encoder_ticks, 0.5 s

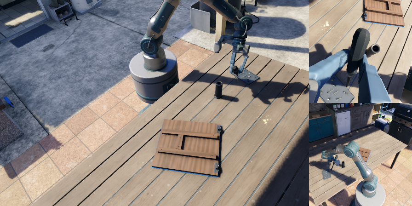R joints -27 27 102 -38 62 -61, 555 117 914, 17 -51 -84, -95 -32 0, 29. Torso joints 58. Base. Camera 1054 -800 1770, -57 40 -72, 69 71 -15
1741,2352,3209,1621,2749,1358,29,58,0,0,2048

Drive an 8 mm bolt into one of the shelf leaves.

1716,2391,3151,1614,2803,1389,0,58,0,0,2048
